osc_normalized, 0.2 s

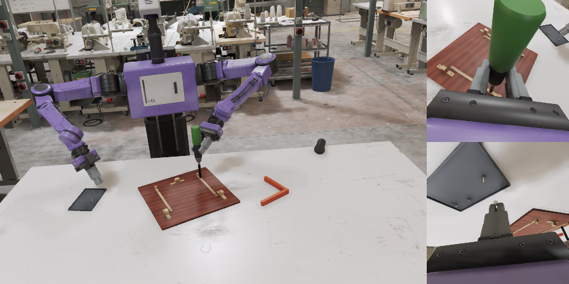R 489 -317 820, 34 36 -87, -72 69 0, 2. L 517 92 907, 56 -67 -49, -77 -64 0, 31. Base. Camera 1825 -63 1562, -89 15 -43, 20 98 -7

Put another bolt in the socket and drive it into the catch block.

[-0.011, 0.125, 0.034, 0.006, 0.135, -0.136, 0.99, 0.001, 0.001, -0.009, 0.000, 0.000, 0.000, 1.00, 0.000, 0.000, 0.000]
